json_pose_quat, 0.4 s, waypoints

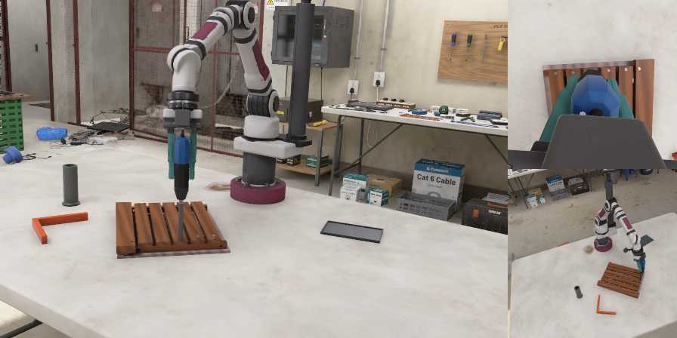R 483 113 181, 20 17 -97, 65 -76 0, 31. Camera 1323 849 468, -81 -53 -24, -56 83 5
{"arm": {"position": [0.483, 0.113, 0.181], "rotation": [0.045, -0.931, -0.341, -0.123], "gripper": 0.031}}

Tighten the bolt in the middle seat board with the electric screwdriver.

{"arm": {"position": [0.483, 0.113, 0.177], "gripper": 0.021}}
